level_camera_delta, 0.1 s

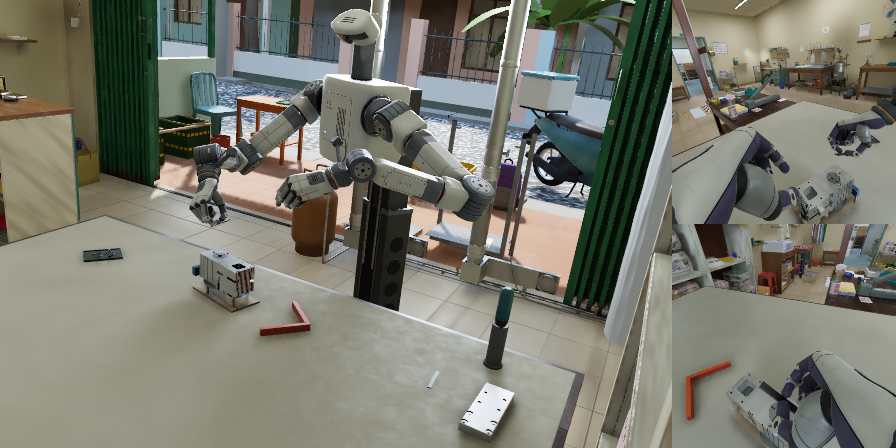R -274 579 1535, 52 83 -22, -46 5 -89, 0, tips 18 37 106, 19 57 107, 7 45 63, -10 43 56, -22 41 51. L -91 469 1440, -48 80 36, 80 24 55, 9, tips 15 -29 125, 15 -64 125, 6 -43 74, -10 -40 66, -21 -39 60. Base. Camera 778, 3 34 94, 100 -9 0

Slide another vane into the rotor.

R494493507491492486501t501504498i501496498m500500501r500500500l500500500 L480501514488512509500t500500500i500500500m500500500r500500500l500500500 B500500500
